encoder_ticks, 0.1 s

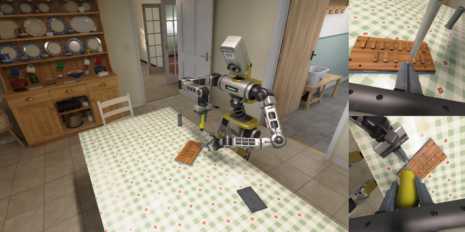R joints 93 11 -84 94 -87 96 -2, 398 25 292, 1 0 -100, 100 -8 1, 32. L joints 21 43 -53 106 -99 33 -46, 395 40 89, 26 -82 -51, -95 -31 1, 2. Torso joints 456. Base. Camera 1137 885 936, -46 -76 -47, -84 54 -5
3110,2170,1089,3118,1063,3137,2029,32,2287,2542,1442,3252,922,2422,1522,2,456,0,0,2048

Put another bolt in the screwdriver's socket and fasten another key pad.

3111,2169,1089,3117,1064,3138,2044,0,2286,2542,1442,3252,922,2421,1522,0,456,0,0,2048
